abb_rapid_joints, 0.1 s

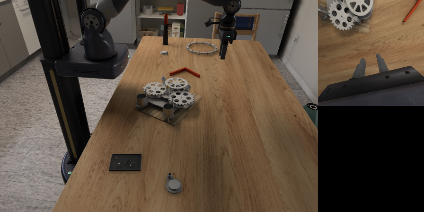R joints -2 56 56 0 68 0, 647 24 1001, -1 -1 -100, -4 100 -1, 34. Torso joints 594. Base. Camera 473 -1048 1439, -9 81 -57, 99 12 1
MoveAbsJ [-2.4,56.1,55.6,-0.3,68.4,0.2], vmax, fine, tool0;
g_MoveTo 33.9;
Set_torso [594.4];
Set_base [0.0,0.0,0.0];

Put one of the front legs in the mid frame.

MoveAbsJ [1.3,54.9,60.1,-0.5,65.1,-10.7], vmax, fine, tool0;
Set_base [-0.2,0.0,0.0];
